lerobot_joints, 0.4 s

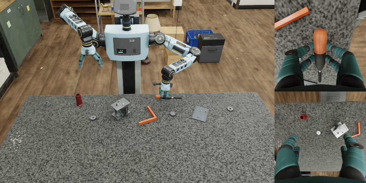R joints -10 143 32 109 -37 84 127, 389 -222 381, 0 0 -100, 0 100 0, 112, tips 19 -66 131, 19 66 131, -19 66 131, -19 -66 131. L joints 28 69 -41 128 72 -90 49, 357 256 80, -3 -8 -100, -100 2 3, 24, tips 18 20 130, 19 -20 130, -19 -20 130, -19 20 130. Torso joints 661. Base. Camera 1596 50 1146, -77 1 -63, 2 100 0
{"right_j1.pos": -9.6, "right_j2.pos": 142.5, "right_j3.pos": 31.6, "right_j4.pos": 109.3, "right_j5.pos": -36.9, "right_j6.pos": 84.4, "right_j7.pos": 126.7, "right_grip.pos": 100, "right_thumb_x.pos": 18.6, "right_thumb_y.pos": -65.8, "right_thumb_z.pos": 131.2, "right_index_x.pos": 18.6, "right_index_y.pos": 65.7, "right_index_z.pos": 131.2, "right_middle_x.pos": -18.6, "right_middle_y.pos": 65.7, "right_middle_z.pos": 131.2, "right_ring_x.pos": -18.6, "right_ring_y.pos": -65.7, "right_ring_z.pos": 131.2, "left_j1.pos": 27.6, "left_j2.pos": 69.1, "left_j3.pos": -40.8, "left_j4.pos": 127.9, "left_j5.pos": 72.5, "left_j6.pos": -90.3, "left_j7.pos": 48.6, "left_grip.pos": 21, "left_thumb_x.pos": 18.5, "left_thumb_y.pos": 19.7, "left_thumb_z.pos": 130.2, "left_index_x.pos": 18.6, "left_index_y.pos": -20.1, "left_index_z.pos": 130.2, "left_middle_x.pos": -18.6, "left_middle_y.pos": -20.1, "left_middle_z.pos": 130.4, "left_ring_x.pos": -18.6, "left_ring_y.pos": 19.7, "left_ring_z.pos": 130.4, "t1.pos": 661.0, "forward.pos": 0.0, "left.pos": 0.0, "turn_left.pos": 0.0}

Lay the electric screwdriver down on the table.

{"right_j1.pos": -9.5, "right_j2.pos": 142.5, "right_j3.pos": 31.5, "right_j4.pos": 109.4, "right_j5.pos": -37.0, "right_j6.pos": 84.4, "right_j7.pos": 126.7, "right_grip.pos": 100, "right_thumb_x.pos": 18.6, "right_thumb_y.pos": -65.8, "right_thumb_z.pos": 131.2, "right_index_x.pos": 18.6, "right_index_y.pos": 65.7, "right_index_z.pos": 131.2, "right_middle_x.pos": -18.6, "right_middle_y.pos": 65.7, "right_middle_z.pos": 131.2, "right_ring_x.pos": -18.6, "right_ring_y.pos": -65.7, "right_ring_z.pos": 131.2, "left_j1.pos": 24.1, "left_j2.pos": 67.6, "left_j3.pos": -45.8, "left_j4.pos": 126.1, "left_j5.pos": 61.0, "left_j6.pos": -87.5, "left_j7.pos": 49.9, "left_grip.pos": 8, "left_thumb_x.pos": 18.3, "left_thumb_y.pos": -4.2, "left_thumb_z.pos": 119.3, "left_index_x.pos": 17.6, "left_index_y.pos": 14.8, "left_index_z.pos": 111.2, "left_middle_x.pos": -19.6, "left_middle_y.pos": 15.0, "left_middle_z.pos": 111.3, "left_ring_x.pos": -19.6, "left_ring_y.pos": -15.2, "left_ring_z.pos": 110.4, "t1.pos": 661.1, "forward.pos": 0.0, "left.pos": 0.0, "turn_left.pos": 0.0}
